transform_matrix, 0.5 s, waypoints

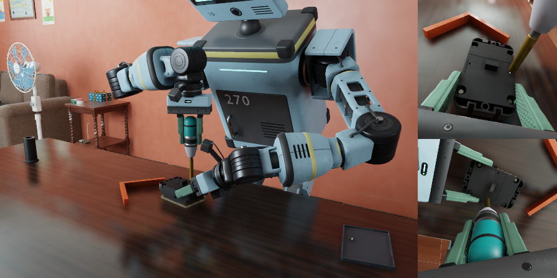R 451 3 162, -3 -1 -100, 44 -90 0, 35. L 485 30 37, -13 -86 -50, -99 15 0, 74. Base. Camera 1237 604 414, -80 -55 -25, -57 82 -1
right matrix: 0.899 0.437 -0.025 0.451 0.437 -0.899 -0.009 0.003 -0.027 -0.003 -1.000 0.162; gripper: 0.035
left matrix: -0.073 -0.989 -0.128 0.485 -0.496 0.147 -0.856 0.030 0.865 0.001 -0.501 0.037; gripper: 0.074
base: 0.000 0.000 0.000

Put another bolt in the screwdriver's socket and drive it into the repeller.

right matrix: 0.900 0.436 -0.025 0.451 0.436 -0.900 -0.007 0.003 -0.025 -0.005 -1.000 0.157; gripper: 0.000
left matrix: -0.073 -0.989 -0.127 0.485 -0.497 0.146 -0.856 0.029 0.865 0.001 -0.502 0.037; gripper: 0.064
